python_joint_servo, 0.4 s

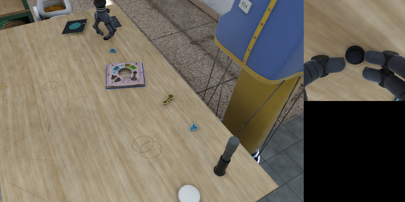R joints 92 88 -116 91 -66 -1 -33, 518 -811 785, 0 0 -100, -59 80 0, 27, tips 0 -25 158, 15 24 160, -15 24 160. Torso joints 733. Base. Camera 877 565 1696, -31 -59 -75, -89 45 1
arm.servo_j([1.602, 1.532, -2.022, 1.593, -1.149, -0.013, -0.577])
arm.gripper.move(0.027)
arm.move_thumb(0.000, -0.025, 0.158)
arm.move_index(0.015, 0.024, 0.160)
arm.move_middle(-0.015, 0.024, 0.160)
torso.move(0.733)
base.move(0.000, 0.000, 0.000)

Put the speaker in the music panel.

arm.servo_j([1.576, 1.524, -2.032, 1.584, -1.111, -0.011, -0.577])
